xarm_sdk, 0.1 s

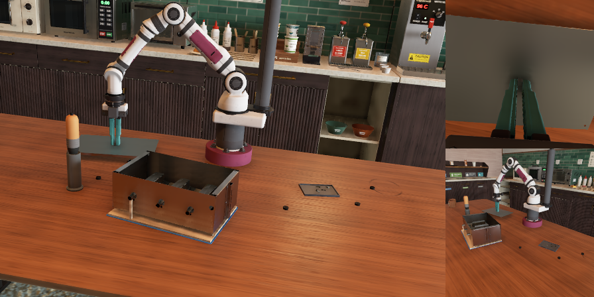R 100 -395 805, 0 0 -100, -18 98 0, 7. Camera 1500 181 1355, -93 -13 -35, -16 98 8
arm.set_servo_cartesian([100.2, -394.9, 804.9, 179.8, 0.1, -169.6])
arm.set_gripper_position(79)

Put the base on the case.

arm.set_servo_cartesian([116.3, -379.9, 841.7, 179.8, 0.1, -170.7])
arm.set_gripper_position(0)
